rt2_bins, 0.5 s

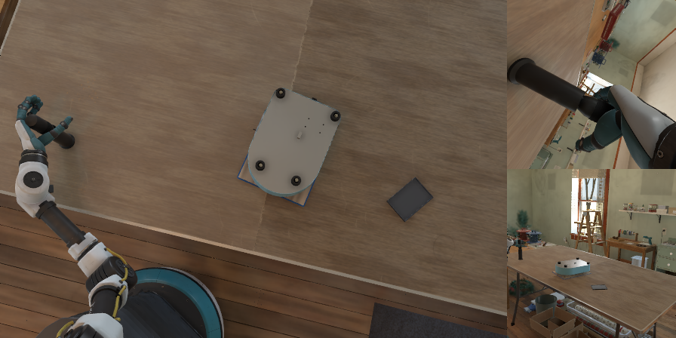R 587 -430 144, 23 -94 -26, 97 25 -4, 84, tips 15 -3 124, 21 96 126, 4 96 125, -13 97 122, -27 96 107. Base. Camera -63 -526 1259, 13 -14 -98, -73 -68 0

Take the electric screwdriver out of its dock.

0 128 128 128 128 128 128 112 128 141 129 129 116 128 128 113 128 128 113 128 128 113 131 128 128 128
